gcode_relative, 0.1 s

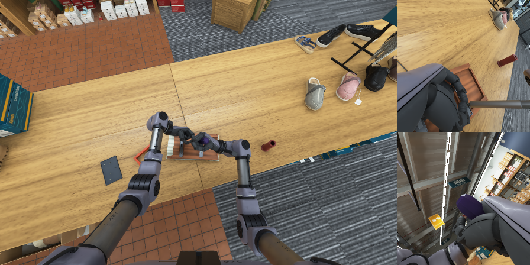R 370 35 1063, -53 83 19, 79 39 48, 0, tips 35 64 103, 21 39 66, 5 38 66, -11 34 62, -26 31 59. L 456 38 872, -72 -60 -34, -68 51 52, 0, tips 15 -41 108, 21 -50 109, 5 -44 67, -12 -42 59, -27 -39 54. Base. Head 0 69. Camera 216 0 1645, 36 0 -93, 0 -100 0

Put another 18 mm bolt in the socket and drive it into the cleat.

T2 G91 G1 X0.0 Y0.0 Z0.0 A-1.0 B-1.1 C3.4 S0.0
